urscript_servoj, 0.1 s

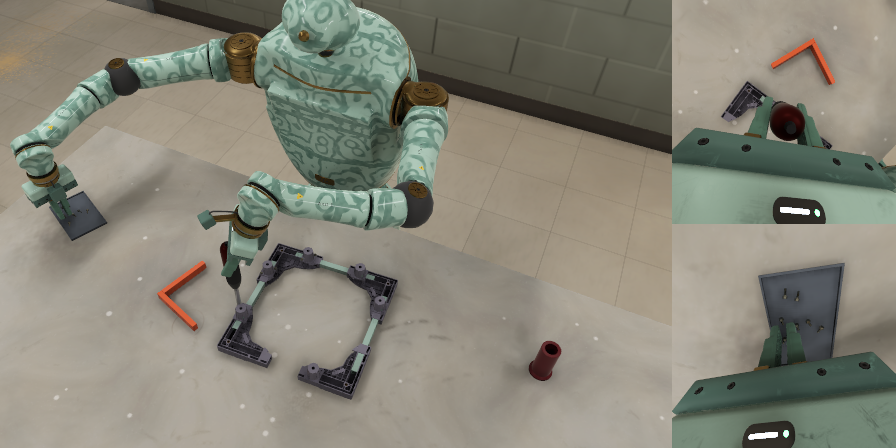R joints 99 60 -90 58 -120 99 76, 584 -538 29, 0 0 -100, -95 32 0, 9. L joints 105 20 -74 81 116 -96 29, 633 22 187, 21 -37 -90, -86 -50 0, 32. Torso joints 181. Base. Camera 1201 548 1134, -60 -30 -74, -44 90 0
servoj([1.7292, 1.0488, -1.5770, 1.0144, -2.1010, 1.7356, 1.3279]) # right
rq_move(234) # right
servoj([1.8404, 0.3574, -1.2927, 1.4100, 2.0196, -1.6737, 0.5044]) # left
rq_move(182) # left
set_torso([0.181])
set_base([0.000, 0.000, 0.0000])

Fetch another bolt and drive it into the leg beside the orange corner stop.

servoj([1.7290, 1.0497, -1.5769, 1.0156, -2.1009, 1.7354, 1.3284]) # right
rq_move(233) # right
servoj([1.8357, 0.3582, -1.2932, 1.4117, 2.0135, -1.6694, 0.5027]) # left
rq_move(205) # left
